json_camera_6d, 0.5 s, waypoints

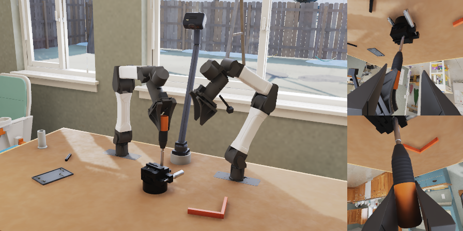R -40 51 1484, 33 85 -42, 86 -8 50, 36. L 105 19 1501, -64 76 4, 28 28 -92, 64. Camera 728, 2 -96 -28
{"right": {"position": [-0.040, 0.051, 1.484], "rotation": [-0.387, 0.526, 0.757, 0.862, -0.084, 0.499], "gripper": 0.036}, "left": {"position": [0.105, 0.019, 1.501], "rotation": [0.713, 0.581, 0.392, 0.277, 0.280, -0.919], "gripper": 0.064}}

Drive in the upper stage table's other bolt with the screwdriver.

{"right": {"position": [-0.040, 0.054, 1.484], "rotation": [-0.390, 0.522, 0.758, 0.862, -0.083, 0.500], "gripper": 0.026}, "left": {"position": [0.105, 0.019, 1.501], "rotation": [0.713, 0.580, 0.393, 0.278, 0.280, -0.919], "gripper": 0.064}}
